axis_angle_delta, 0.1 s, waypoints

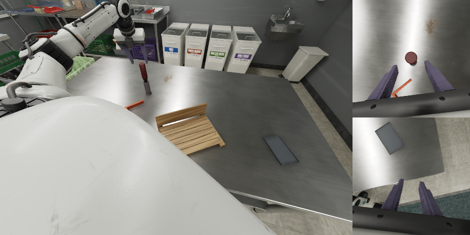R 512 -329 256, 21 4 -98, 17 -99 0, 40. L 467 674 262, 25 25 -94, 72 -69 1, 70. Base. Head 44 51. Camera 125 53 579, 46 44 -78, 69 -72 0

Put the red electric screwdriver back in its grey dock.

done
